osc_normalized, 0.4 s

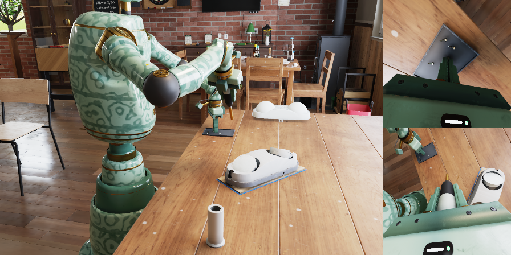R 438 -162 264, 20 54 -82, 90 -43 -6, 30. L 426 193 15, 3 0 -100, -15 99 0, 2. Base. Camera 285 -1315 542, 1 95 -32, 100 -2 -2

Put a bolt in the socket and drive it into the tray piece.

[0.000, 0.000, 0.000, 0.000, 0.000, 0.000, 1.00, 0.000, -0.005, 0.096, 0.000, 0.000, 0.000, 0.99, 0.000, 0.000, 0.000]
